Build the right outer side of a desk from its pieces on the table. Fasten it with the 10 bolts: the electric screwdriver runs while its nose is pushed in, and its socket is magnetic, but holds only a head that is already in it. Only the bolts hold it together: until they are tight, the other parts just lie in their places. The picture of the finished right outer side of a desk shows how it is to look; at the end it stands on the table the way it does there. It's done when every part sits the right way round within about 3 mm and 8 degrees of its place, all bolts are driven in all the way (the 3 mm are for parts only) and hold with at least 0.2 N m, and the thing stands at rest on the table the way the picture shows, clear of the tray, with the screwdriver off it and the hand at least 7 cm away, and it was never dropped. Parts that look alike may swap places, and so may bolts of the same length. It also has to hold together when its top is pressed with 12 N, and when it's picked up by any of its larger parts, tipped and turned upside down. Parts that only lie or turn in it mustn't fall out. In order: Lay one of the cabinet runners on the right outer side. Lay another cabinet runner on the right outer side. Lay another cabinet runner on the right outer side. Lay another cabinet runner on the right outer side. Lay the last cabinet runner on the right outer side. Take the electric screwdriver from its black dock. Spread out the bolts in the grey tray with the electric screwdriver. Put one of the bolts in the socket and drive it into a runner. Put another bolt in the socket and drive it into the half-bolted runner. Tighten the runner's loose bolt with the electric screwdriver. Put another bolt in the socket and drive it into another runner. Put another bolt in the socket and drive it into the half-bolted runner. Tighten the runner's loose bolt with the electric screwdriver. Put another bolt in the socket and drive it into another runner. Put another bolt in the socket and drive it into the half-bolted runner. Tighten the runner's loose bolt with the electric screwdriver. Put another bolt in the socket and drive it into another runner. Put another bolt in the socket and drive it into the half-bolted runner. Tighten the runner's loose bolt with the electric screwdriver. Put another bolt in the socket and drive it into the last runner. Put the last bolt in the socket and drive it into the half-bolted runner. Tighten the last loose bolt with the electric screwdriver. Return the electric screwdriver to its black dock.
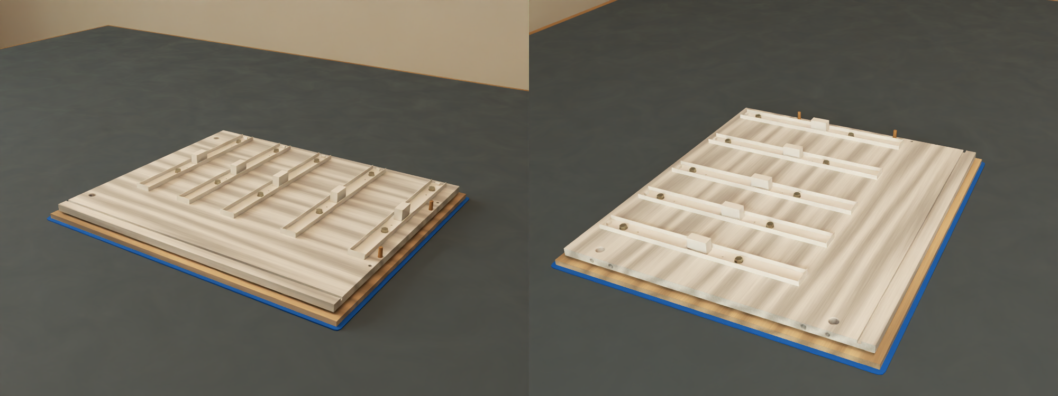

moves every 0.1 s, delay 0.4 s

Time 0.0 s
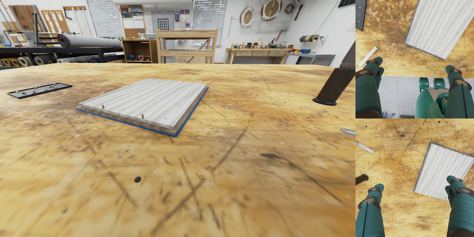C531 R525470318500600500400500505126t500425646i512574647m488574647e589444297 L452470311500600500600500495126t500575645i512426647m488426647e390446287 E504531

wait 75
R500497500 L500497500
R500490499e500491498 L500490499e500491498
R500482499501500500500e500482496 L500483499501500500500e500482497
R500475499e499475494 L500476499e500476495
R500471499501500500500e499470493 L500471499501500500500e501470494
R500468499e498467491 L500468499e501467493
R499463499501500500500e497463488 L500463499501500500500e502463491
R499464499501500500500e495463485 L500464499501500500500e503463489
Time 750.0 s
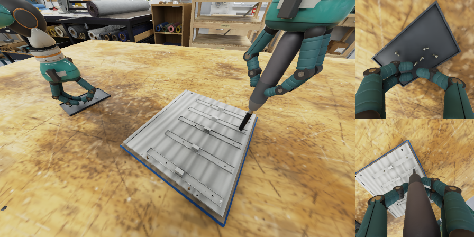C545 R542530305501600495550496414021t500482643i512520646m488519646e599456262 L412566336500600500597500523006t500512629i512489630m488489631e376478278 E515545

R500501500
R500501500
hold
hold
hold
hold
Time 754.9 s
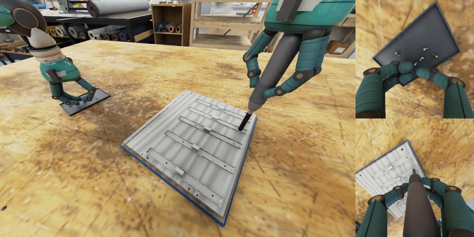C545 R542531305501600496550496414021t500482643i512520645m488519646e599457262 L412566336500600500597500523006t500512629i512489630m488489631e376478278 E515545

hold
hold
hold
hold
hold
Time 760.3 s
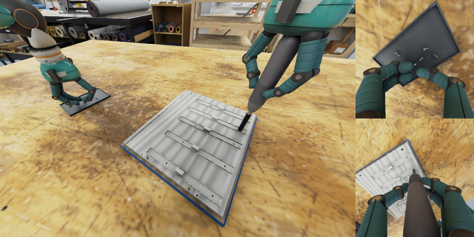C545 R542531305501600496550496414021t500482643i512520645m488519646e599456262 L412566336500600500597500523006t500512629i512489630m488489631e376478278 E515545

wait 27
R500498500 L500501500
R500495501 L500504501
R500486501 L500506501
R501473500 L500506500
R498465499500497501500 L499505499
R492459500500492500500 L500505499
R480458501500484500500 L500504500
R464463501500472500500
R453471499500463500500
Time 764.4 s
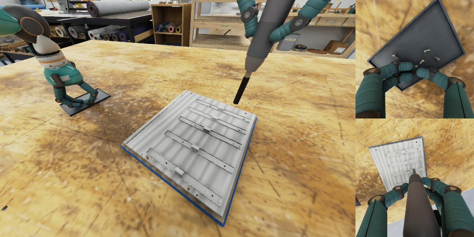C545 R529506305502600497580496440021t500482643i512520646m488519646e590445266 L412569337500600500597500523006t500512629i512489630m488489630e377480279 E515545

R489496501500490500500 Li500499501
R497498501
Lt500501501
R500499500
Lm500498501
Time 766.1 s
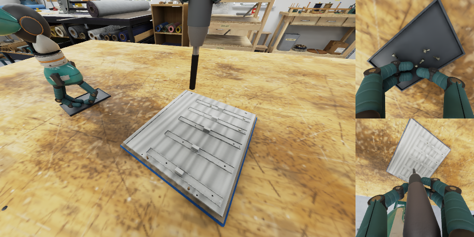C545 R506498303504600498600496500021t500482643i512520645m488519646e571442273 L412569337500600500597500523007t500512630i512489631m488489631e377480279 E515545

hold
L500502500
L500501500
L500500500t500496500i500505500m500505500
L500499500t500495500
Li500506499m500506499
Li500501499m500502499
Lt500499499i500502499m500502499
Lt500497497i500503498m500503498
hold
Lm500502499
Lt500499500i500501500m500501500
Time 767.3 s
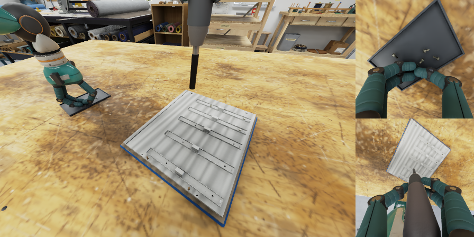C545 R506497303504600499600496500021t500482643i512520645m488519646e571442273 L413569337500600500597500523000t500508630i512494630m488494630e377480279 E515545

hold
hold
Li500502500
Lt500498499
hold
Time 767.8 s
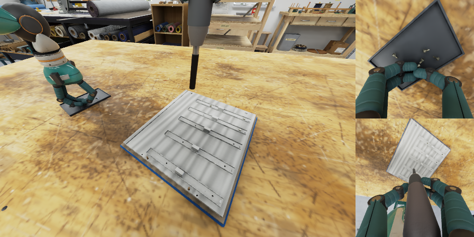C545 R506497303504600499600496500021t500482643i512520645m488519646e571442273 L413569337500600500597500523000t500506628i512496630m488496629e377480279 E515545

L499499500
L499497500m500502500
L500495499
L500494499
L499494500i500502499
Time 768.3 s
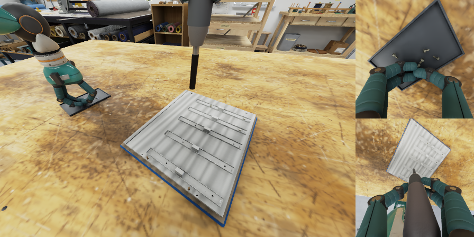C545 R506497303504600499600496500021t500482643i512520645m488519646e571442273 L413569337500600500597500523000t500506629i512496630m488496630e377480279 E515545

L500494501
L500495500
L500497500
hold
hold
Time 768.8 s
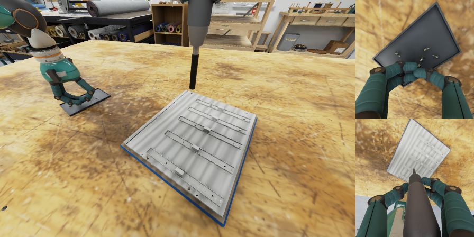C545 R506498303504600499600496500021t500482643i512520646m488519646e571442273 L412566337500600500597500523000t500506629i512497630m488496630e376478278 E515545

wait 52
L500501500
L500505500
L501508500
L501507500
L501504500
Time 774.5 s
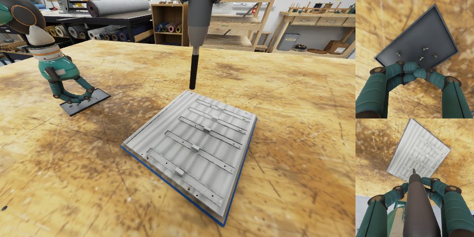C545 R506498303504600498600496500021t500482643i512520646m488519646e571442273 L412565337500600500597500523000t500506629i512497630m488496630e376477278 E515545

L500503500
Li500501499m500501499
Lt500501500i500498500m500498500
Lt500504501i500494501m500494501
Lt500506501i500493501m500494501
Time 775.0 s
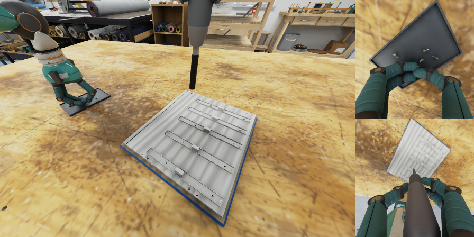C545 R506498303504600498600496500021t500482643i512520645m488519646e571442273 L413568337500600500597500523000t500506629i512497630m488496630e377479278 E515545

hold
hold
Lm500499500
hold
Lt500502500i500498500m500497500
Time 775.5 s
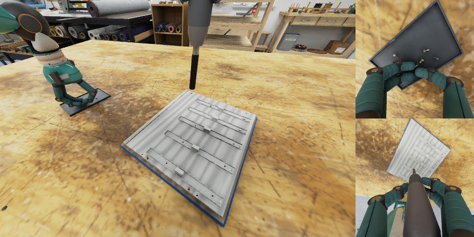C545 R506498303504600498600496500021t500482643i512520646m488519646e571442273 L413568337500600500597500523002t500510629i512491631m488491631e377479279 E515545

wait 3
L500499499
L500497499
L500495499
L500492500
L500491501
L500490501
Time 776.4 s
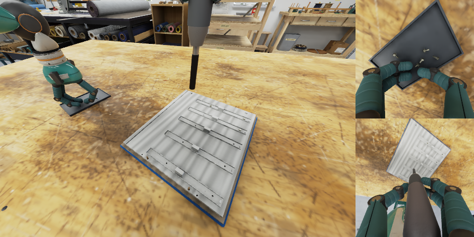C545 R506498303504600498600496500021t500482643i512520645m488519646e571442273 L413568337500600500597500523009t500514629i512488631m488487631e377479278 E515545

L500492500
L500495500
hold
hold
hold
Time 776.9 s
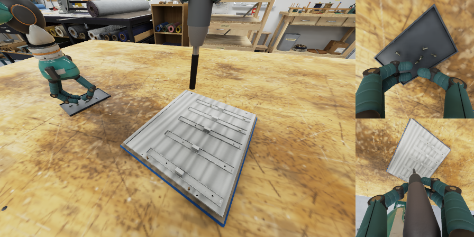C545 R506498303504600498600496500021t500482643i512520645m488519646e571442273 L412564337500600500597500523009t500514629i512488631m488487631e376477278 E515545

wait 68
L499500500500502500500
L499499500500507500500t500499500m500501500
L497496501500518500500
L495492501500527500500
L493490502500534500500
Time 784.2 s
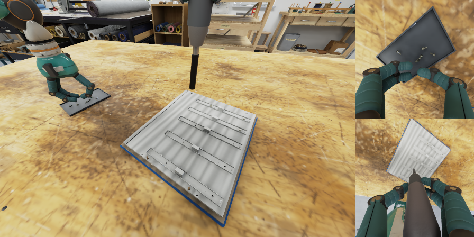C545 R506498303504600498600496500021t500482643i512520645m488519646e571442273 L412563337500600500597500523009t500514629i512488631m488487631e376476278 E515545

L492490502500537500500i500501500
L493494501500533499500
L495499501500526499500
L497505501500515500500
L499509500500507500500
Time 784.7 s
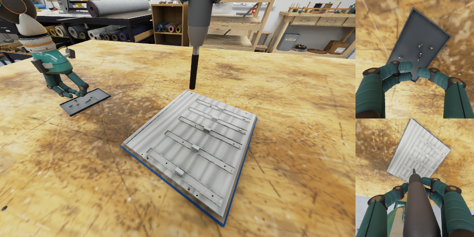C545 R506498303504600498600496500021t500482643i512520646m488519646e571442273 L410560337500600500598500479008t500513629i512488631m488488631e375474277 E515545

L500510499
L500508499
L500505499
L500503500
hold
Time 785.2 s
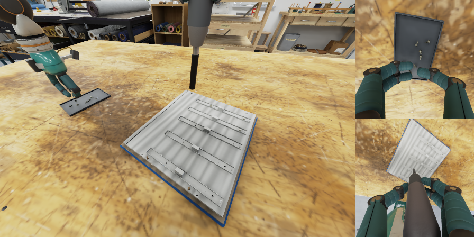C545 R506498303504600498600496500021t500482643i512520645m488519646e571442273 L408561338501600500585499448007t500513629i512489631m488488631e375474277 E515545

hold
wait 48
L500504499
L500509499
L500512499
L501512500
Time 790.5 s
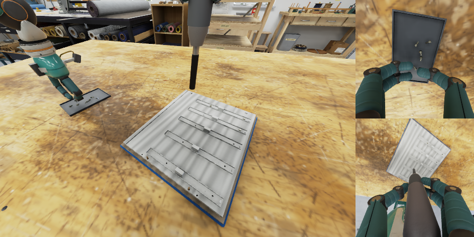C545 R506498303504600498600496500021t500482643i512520645m488519646e571442273 L408563338501600500586499448007t500513629i512489631m488488631e375476277 E515545

L501510500
L500507500
hold
hold
L500501500
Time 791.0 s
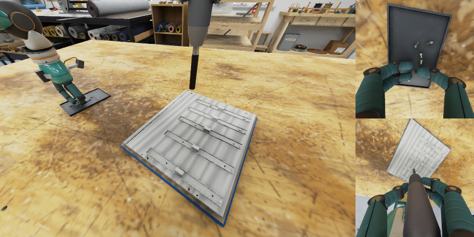C545 R506498303504600498600496500021t500482643i512520646m488519646e571442273 L408568337501600500586499448007t500513629i512489631m488488631e376478277 E515545

Li500499500
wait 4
L499500501
L499499501t500496500i500504500m500504500
Lt500495500i500505500m500505500
Lt500495500i500505500m500505500
Lt500496500i500505500m500505500
Lt500500499i500501499m500501499
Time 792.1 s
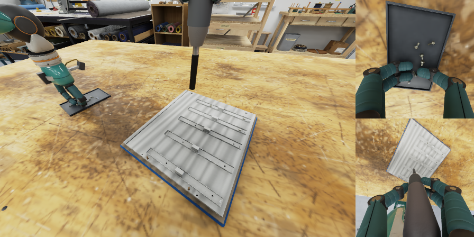C545 R506498303504600498600496500021t500482643i512520645m488519646e571442273 L408569338501600500586499448007t500513629i512489631m488489631e376479278 E515545

Lt500498498i500502498m500502498
Lt500497498i500503498m500503498
Li500503499m500503499
Li500502500m500502500
hold
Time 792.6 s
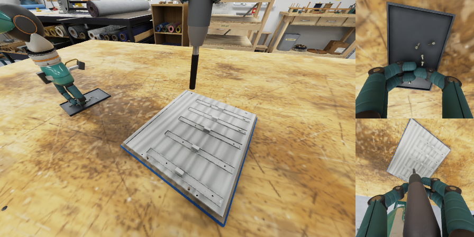C545 R506497303504600499600496500021t500482643i512520645m488519646e571442273 L408569338501600500586499448000t500507629i512495630m488495630e376479278 E515545

hold
hold
hold
L500499500
L499498500
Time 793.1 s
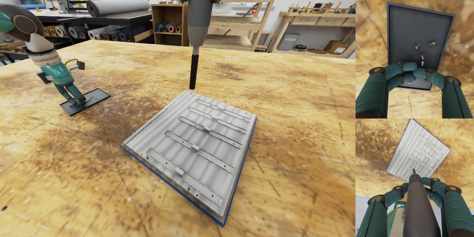C545 R506498303504600499600496500021t500482643i512520645m488519646e571442273 L408569338501600500586499448000t500505628i512496630m488496630e376479278 E515545

L499497501
L499496500
L500495500
L500494500
L500494500
L501494500
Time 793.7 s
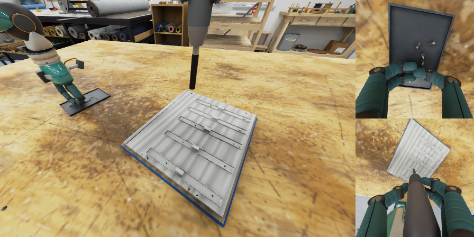C545 R506498303504600498600496500021t500482643i512520646m488519646e571442273 L408568338501600500586499448000t500505628i512496630m488496630e376479278 E515545

L501496500
hold
hold
hold
hold
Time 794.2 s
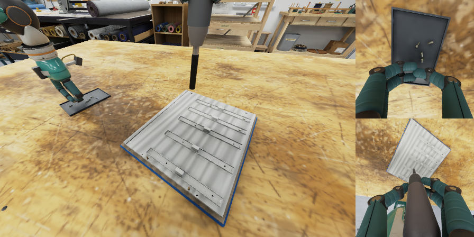C545 R506498303504600498600496500021t500482643i512520645m488519646e571442273 L408565338501600500586499448000t500505628i512496630m488496630e375477277 E515545

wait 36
R500498500 L500498500
R500495500 L500495500
R501490500 L502491500
R501485500 L504488499500498499500
R500485501 L510488496499496495500
R500488501 L518491493499493492500
R500493500 L524493490498491489500
L528492489497490487500
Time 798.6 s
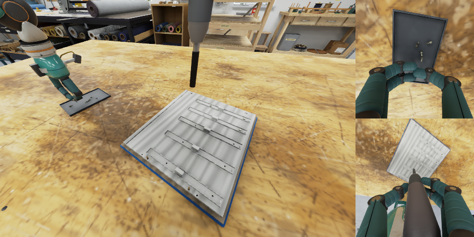C545 R506496303504600498600496500021t500482643i512520645m488519646e571441273 L408563338501600500586499448000t500505628i512496630m488496630e375476277 E515545

L530493489496489487500e497497497
R500499500e500496499 L531494490496489487500
L531494490496489487500
L530493490495489486500
L530494490494490486500
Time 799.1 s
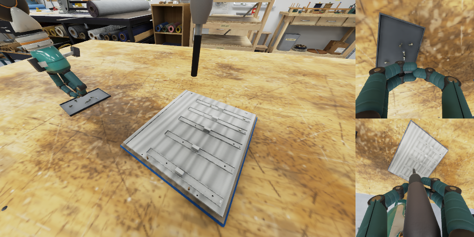C545 R506491303504600498600496500021t500482643i512520645m488519646e571438272 L419558334516599498590484460000t500505628i512496630m488496630e373474275 E515545

L530494490494490487500
R500499501 L530494489494490487500
L529494488493490487500
R500499500 L529495488493490487500
L530497489492491487500
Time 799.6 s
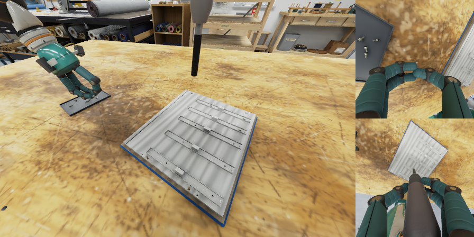C545 R506491303504600498600496500021t500482643i512520646m488519646e571437272 L436554329540592496590460481000t500505628i512496630m488496630e372475274 E515545

L531496490492492487500
L531495491492492488500
L531493490491492488500
L531492489490492487500
L532493489490493487500
